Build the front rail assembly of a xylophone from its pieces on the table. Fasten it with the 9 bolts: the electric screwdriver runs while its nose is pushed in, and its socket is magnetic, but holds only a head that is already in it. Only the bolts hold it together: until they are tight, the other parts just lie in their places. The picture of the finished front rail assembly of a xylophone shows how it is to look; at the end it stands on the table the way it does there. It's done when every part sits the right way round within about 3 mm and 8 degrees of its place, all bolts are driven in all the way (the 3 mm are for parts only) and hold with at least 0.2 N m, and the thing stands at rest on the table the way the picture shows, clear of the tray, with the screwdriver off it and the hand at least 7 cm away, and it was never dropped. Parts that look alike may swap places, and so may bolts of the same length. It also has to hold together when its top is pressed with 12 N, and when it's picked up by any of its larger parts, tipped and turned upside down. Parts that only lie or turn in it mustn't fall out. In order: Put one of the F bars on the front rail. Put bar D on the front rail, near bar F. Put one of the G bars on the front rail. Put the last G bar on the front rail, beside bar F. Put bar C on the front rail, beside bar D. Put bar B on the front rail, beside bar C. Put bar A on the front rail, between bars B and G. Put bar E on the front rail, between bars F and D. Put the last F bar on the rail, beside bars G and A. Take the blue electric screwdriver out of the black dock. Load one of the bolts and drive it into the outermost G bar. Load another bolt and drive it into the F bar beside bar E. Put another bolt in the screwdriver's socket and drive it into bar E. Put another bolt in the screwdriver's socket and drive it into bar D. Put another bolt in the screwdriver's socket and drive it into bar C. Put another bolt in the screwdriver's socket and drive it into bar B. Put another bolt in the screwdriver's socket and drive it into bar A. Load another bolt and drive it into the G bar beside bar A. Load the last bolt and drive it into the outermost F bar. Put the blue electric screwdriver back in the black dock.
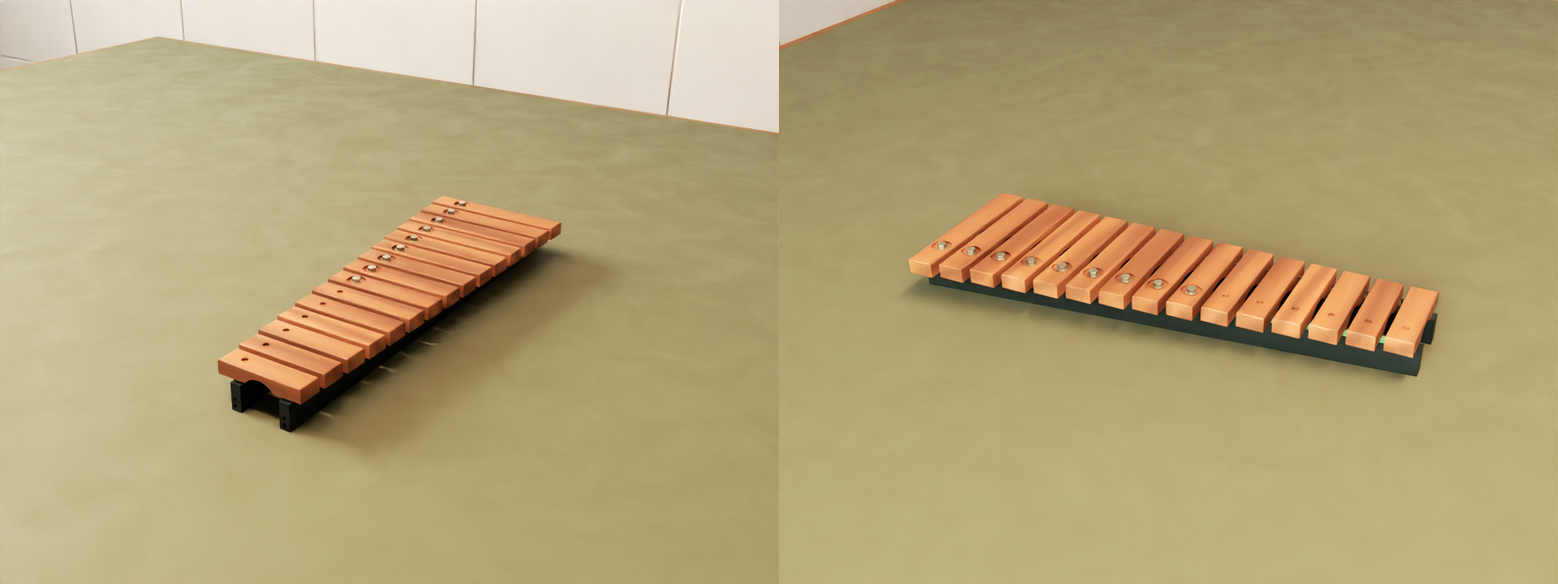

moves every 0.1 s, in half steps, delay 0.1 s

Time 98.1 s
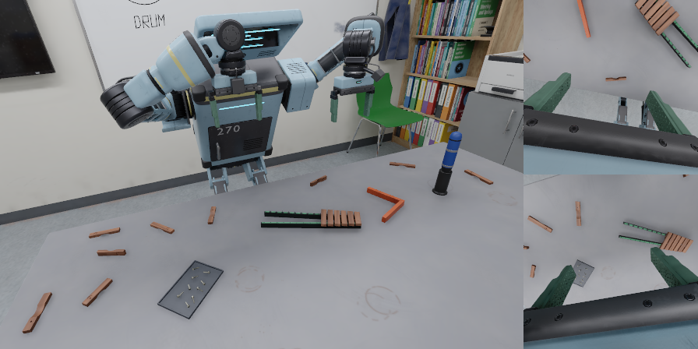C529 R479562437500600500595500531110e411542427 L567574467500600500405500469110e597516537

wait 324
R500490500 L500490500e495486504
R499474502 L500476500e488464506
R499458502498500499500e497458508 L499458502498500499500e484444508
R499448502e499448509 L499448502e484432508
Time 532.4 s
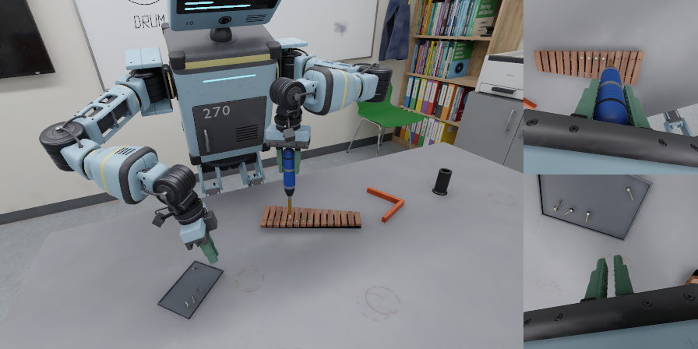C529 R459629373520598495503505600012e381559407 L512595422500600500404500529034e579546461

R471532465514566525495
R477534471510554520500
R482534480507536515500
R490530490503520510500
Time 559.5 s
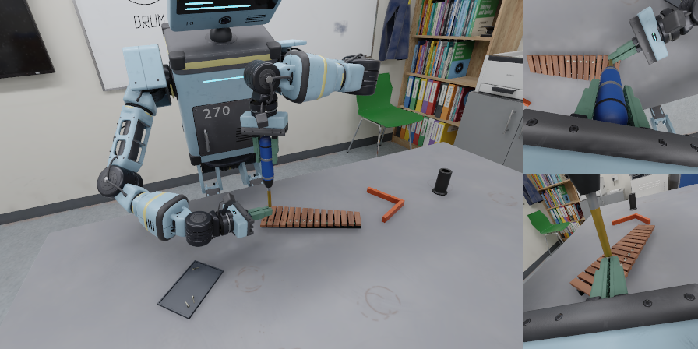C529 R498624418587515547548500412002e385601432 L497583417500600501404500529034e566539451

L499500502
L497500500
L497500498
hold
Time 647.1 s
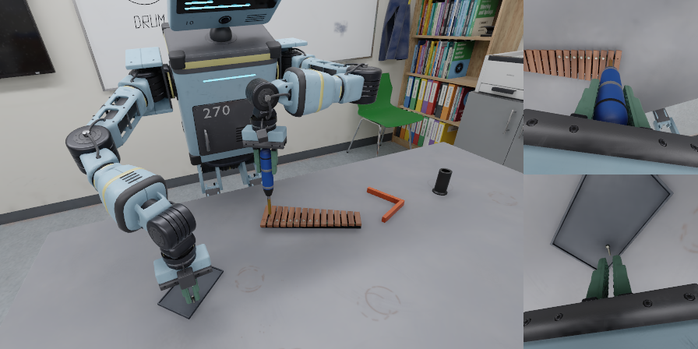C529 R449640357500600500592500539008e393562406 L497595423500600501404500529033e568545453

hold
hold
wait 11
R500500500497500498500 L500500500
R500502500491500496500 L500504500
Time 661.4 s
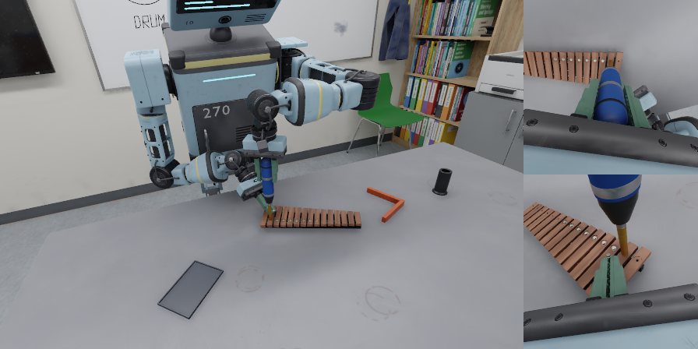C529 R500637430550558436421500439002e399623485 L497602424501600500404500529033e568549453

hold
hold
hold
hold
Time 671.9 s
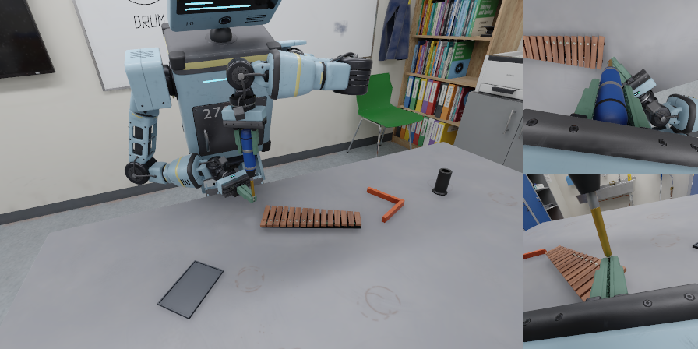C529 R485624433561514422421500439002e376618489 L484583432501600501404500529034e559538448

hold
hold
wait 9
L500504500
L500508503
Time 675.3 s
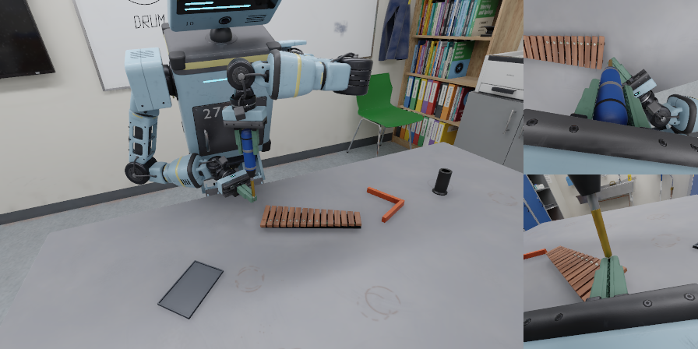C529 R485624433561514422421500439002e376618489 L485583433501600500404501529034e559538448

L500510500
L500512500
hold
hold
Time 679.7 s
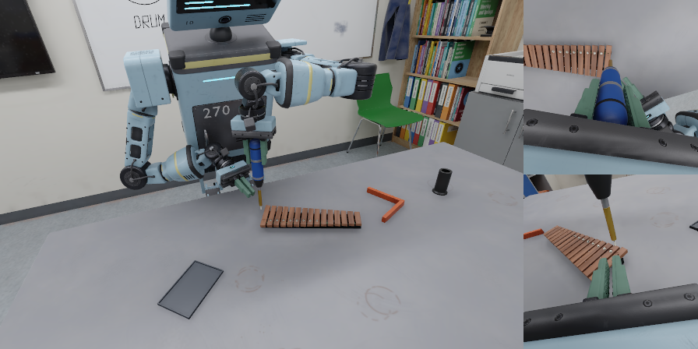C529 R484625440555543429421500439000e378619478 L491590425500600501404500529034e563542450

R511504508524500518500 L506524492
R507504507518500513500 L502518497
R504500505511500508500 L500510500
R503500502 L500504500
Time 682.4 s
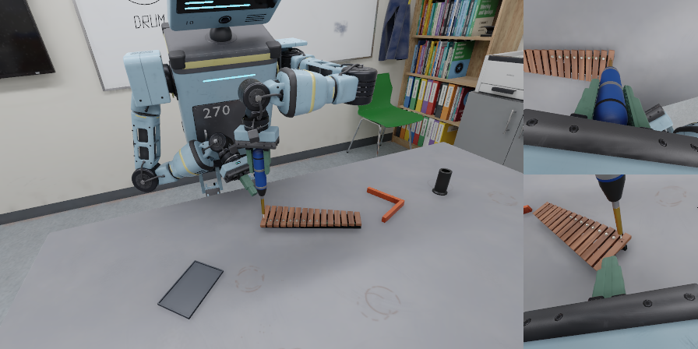C529 R486625442550559436421500439000e386621477 L492595424500600501404500529034e564545451

hold
hold
hold
hold
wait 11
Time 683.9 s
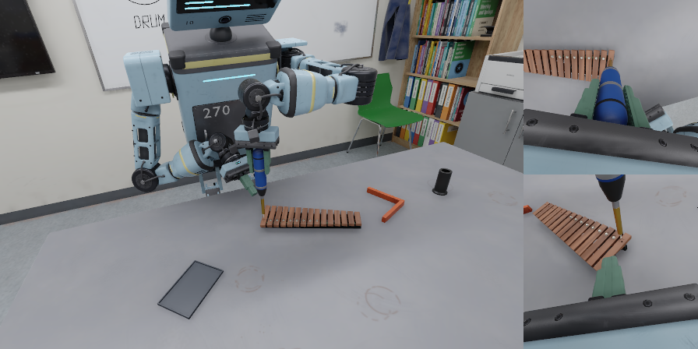C529 R486625442550559436421500439000e386621477 L492595424500600501404500529034e564545451

hold
hold
hold
hold
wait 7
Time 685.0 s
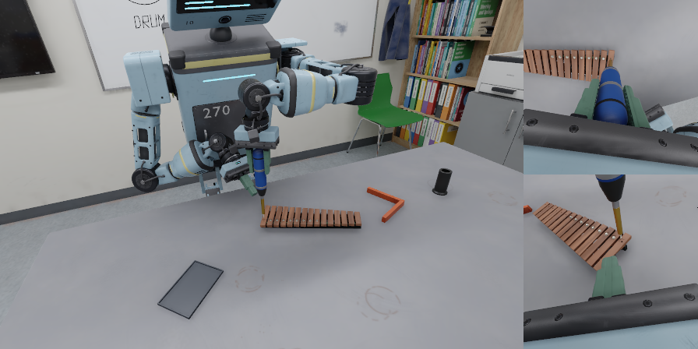C529 R486625442550559436421500439000e386621477 L492595424500600501404500529034e564545451

hold
hold
hold
hold
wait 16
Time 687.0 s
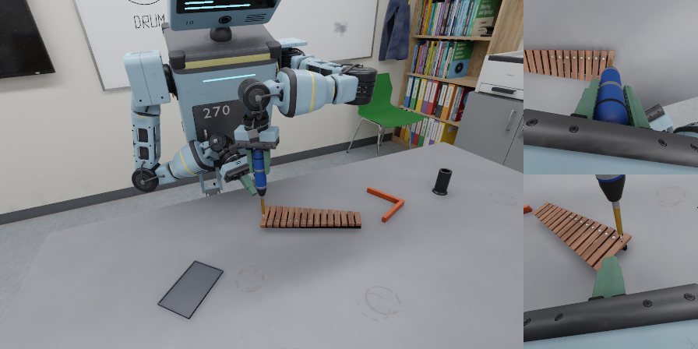C529 R486625442550559436421500439000e386621477 L492595424500600501404500529034e564545451

hold
hold
hold
hold
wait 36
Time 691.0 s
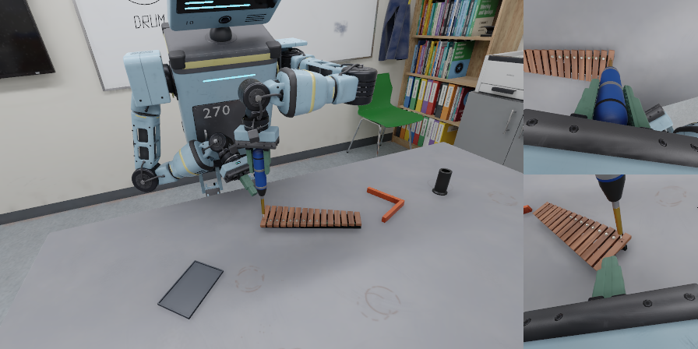C529 R486625442550559436421500439000e386621477 L492595424500600501404500529034e564545451

hold
hold
hold
hold
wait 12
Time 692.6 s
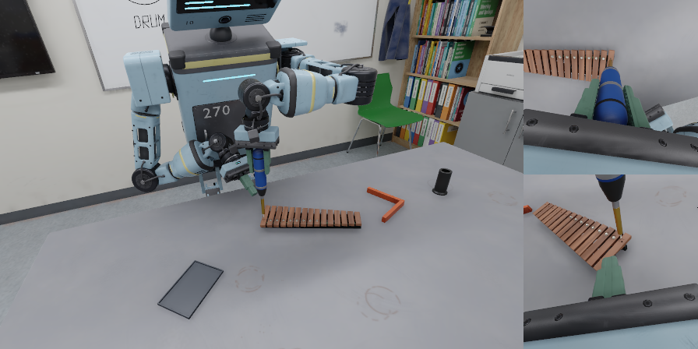C529 R486625442550559436421500439000e386621477 L492595424500600500404500529034e564545451

hold
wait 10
L499500502
L499504502
L500508500
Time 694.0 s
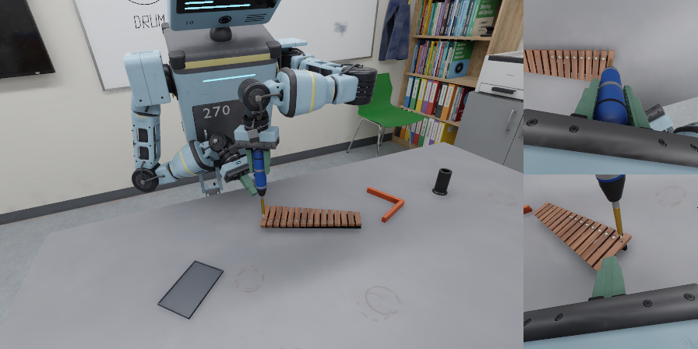C529 R486625442550559436421500439000e386621477 L492595424500600500404500529034e564545451

L500510500
L500510500
L500506500
hold
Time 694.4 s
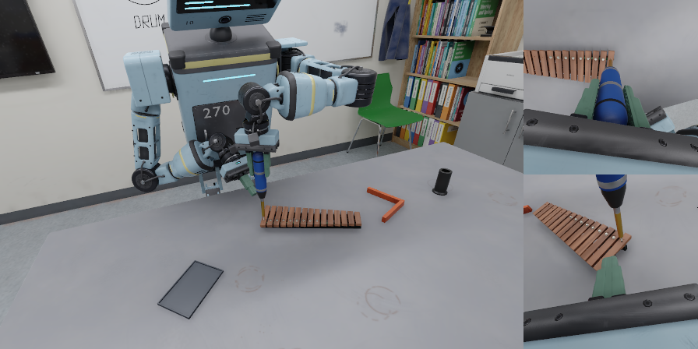C529 R486625442550559436421500439000e386621477 L492598424500600500404500529034e564546451

L501500498
hold
L502498501
L500498503
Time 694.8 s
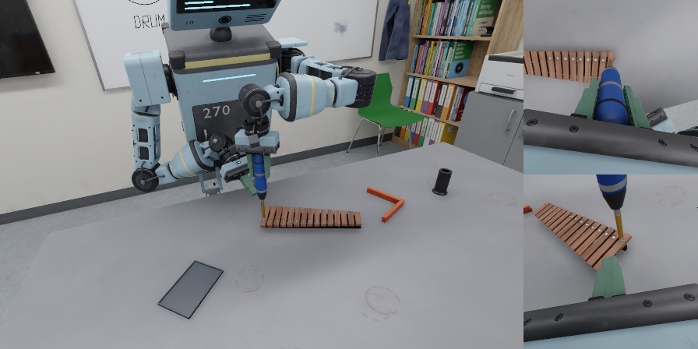C529 R486625442550559436421500439000e386621477 L492598424500600501404500529034e564546451

L499498504
L498498503
L496498499
L497500498
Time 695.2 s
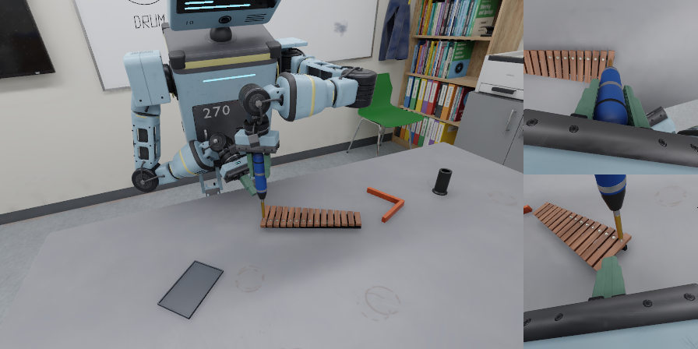C529 R486625442550559436421500439000e386621477 L492598424500600500404500529034e564546451

L500500497
L501498498
hold
L502498501
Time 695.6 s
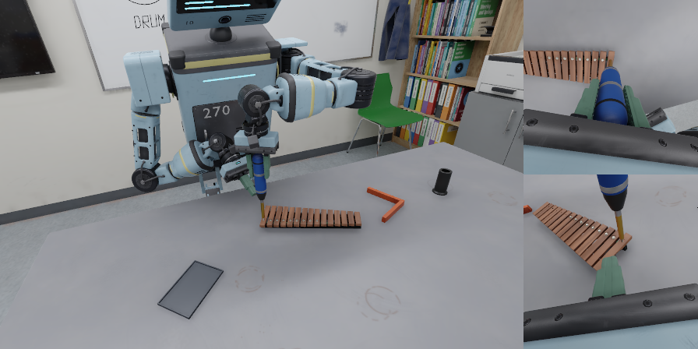C529 R486625442550559436421500439000e386621477 L491598424500600501404500529034e564547451

L502500501
hold
hold
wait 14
R504502495
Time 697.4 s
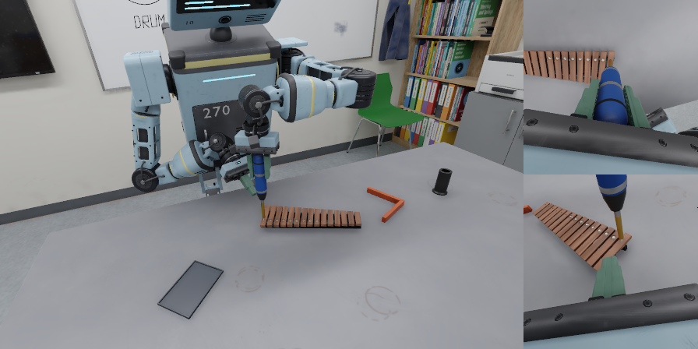C529 R486625442550559436421500439000e386621477 L492599424500600501404500529034e564547451

R509506487 L500500500
R516512477
R525520469 L500500500
R530528465 L500500500
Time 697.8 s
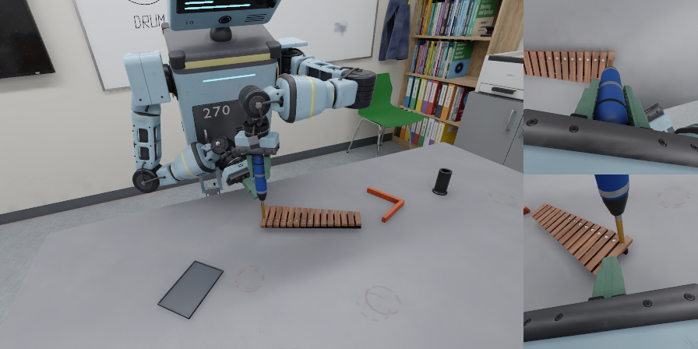C529 R489628437550559436421500439000e389621474 L492599424500600500404500529034e564547451

R529532467 L500502500
R522532474 L502504501
R513526482 L500504500
R507520490
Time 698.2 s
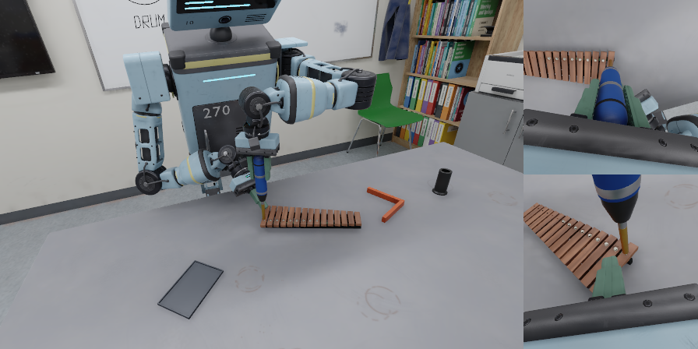C529 R494635432550559436421500439000e392621471 L492600424500600500404500529034e564548451

R504516495 L497498500
R501512498
R500510500 L501500498
L503500500
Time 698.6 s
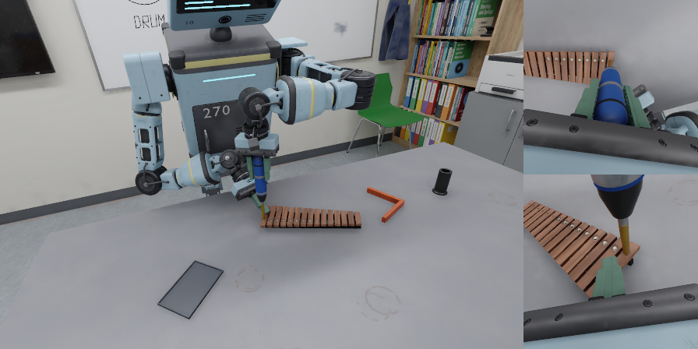C529 R495637431550558436421500439000e392621471 L492600424500600501404500529034e564548451

R499510502 L503500502
hold
R497510500502500504500 L500500503
L498500503
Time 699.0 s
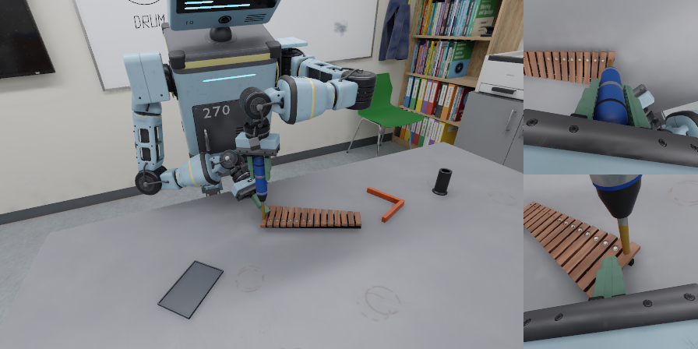C529 R495637431550558436421500439000e392621471 L492600424500600500404500529034e564548451

hold
L497500500
L500500497
hold
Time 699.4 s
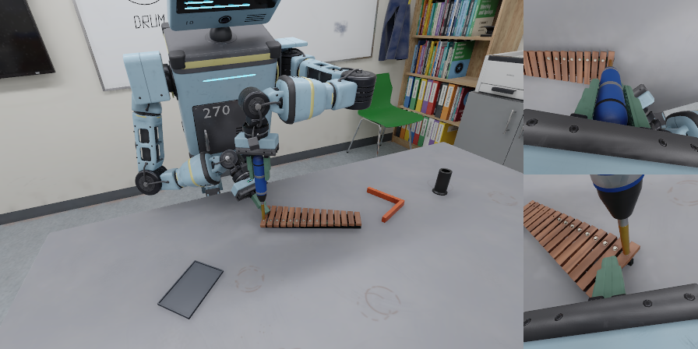C529 R495637431550558436421500439000e392621471 L491600424501600500404501529034e564548451

R500510500 L502500497
L503500500
L504502501
L502502501
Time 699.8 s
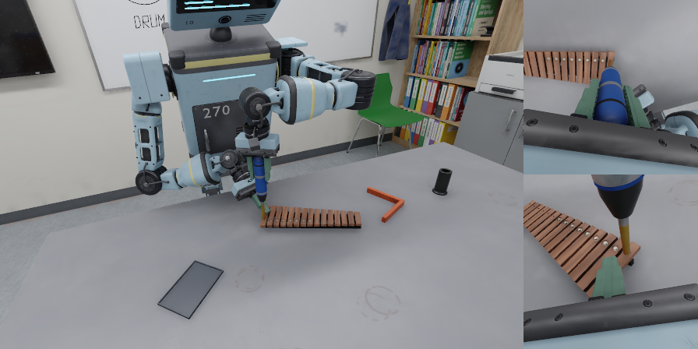C529 R495637431550558436421500439000e392621471 L492600424500600500404500529034e564548451

L500502500
L498500499
hold
hold
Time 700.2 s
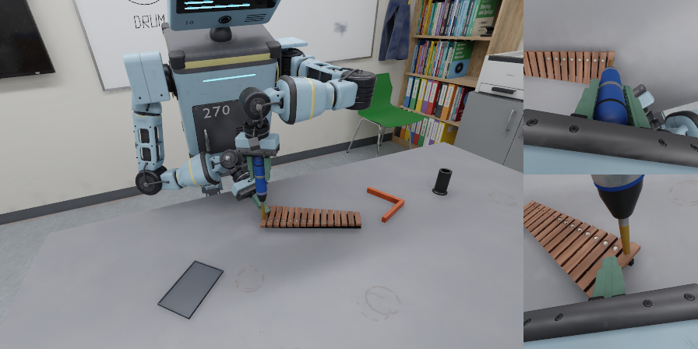C529 R495637431550558436421500439000e392621471 L492600424500600500404500529034e564548451

hold
L500502500
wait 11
L500500500
hold
L500498500
L500496500e501492498
hold
hold
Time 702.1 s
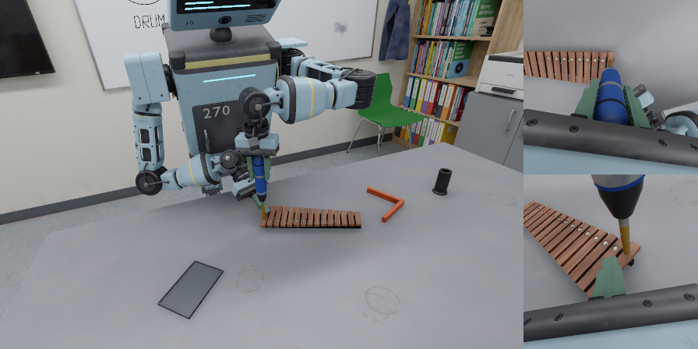C529 R495637431550558436421500439000e392621471 L492600424500600500404500529034e564547451

L500498500
L500500500
hold
L503500500
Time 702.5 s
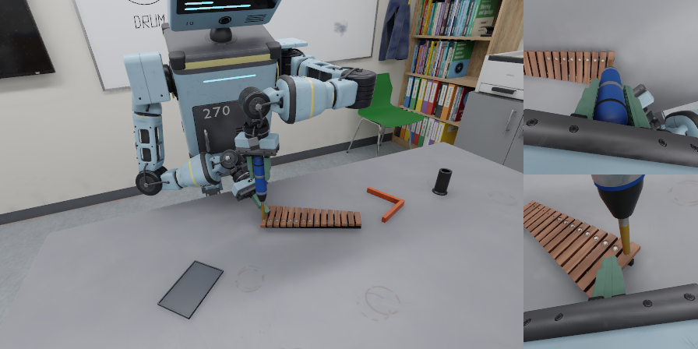C529 R495637431550558436421500439000e392621471 L492600424500600500404500529034e564547451

hold
L500500503
hold
L498500503
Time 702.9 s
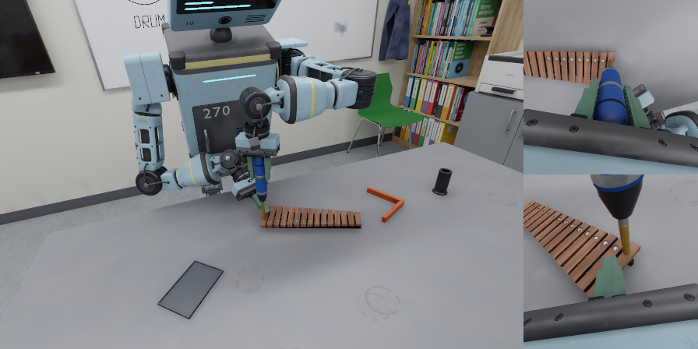C529 R495637431550558436421500439000e392621471 L492600424500600500404500529034e564547451

L497500500
L498500499
L501500496
L502502497
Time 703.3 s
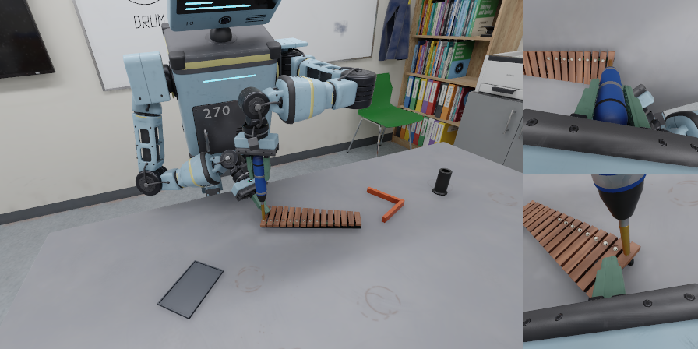C529 R495637431550558436421500439000e392621471 L492600424500600500404500529034e564547451

L504502498
L504502501
L503502502
L500502503
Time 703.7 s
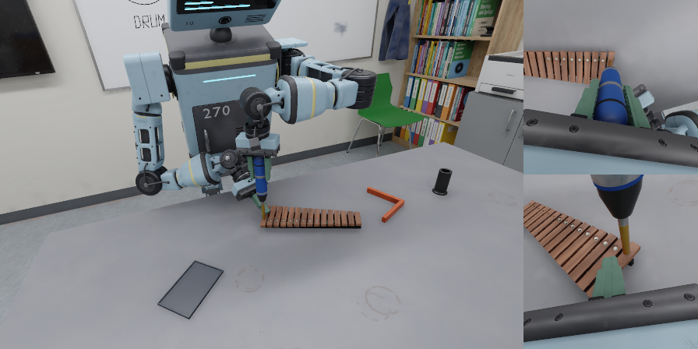C529 R495637431550558436421500439000e392621471 L492600424499600500404499529034e565547451

L498502503
hold
hold
L501502498
